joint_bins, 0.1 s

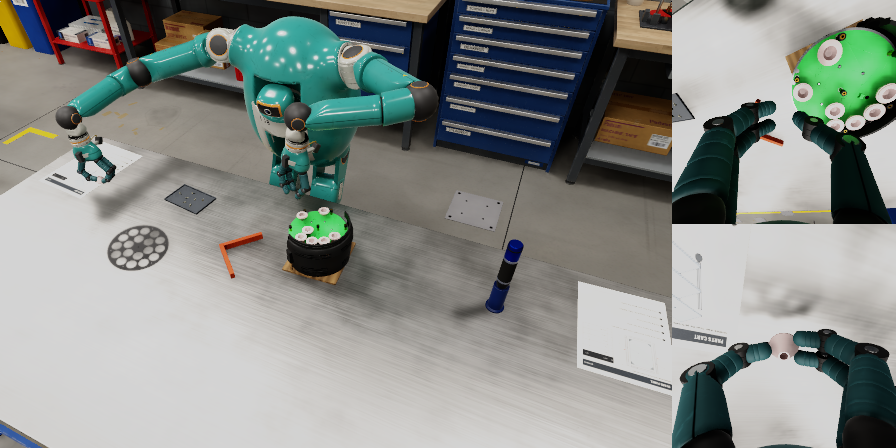R joints 38 71 -22 72 82 -86 -106, 459 -521 50, 1 14 -99, -27 95 13, 21, tips 0 -21 129, 12 17 130, -12 17 131. L joints 90 75 -71 120 -83 79 131, 412 197 197, 2 -12 -99, 40 91 -10, 18, tips 0 18 145, 12 -16 147, -12 -17 147. Torso joints 463. Base. Camera 1307 725 1007, -68 -30 -67, -40 91 -1

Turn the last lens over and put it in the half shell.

121 129 135 140 138 128 133 13 128 128 128 128 128 128 128 128 128 121 135 136 129 140 115 98 35 128 128 128 128 128 128 128 128 128 128 128 128 128
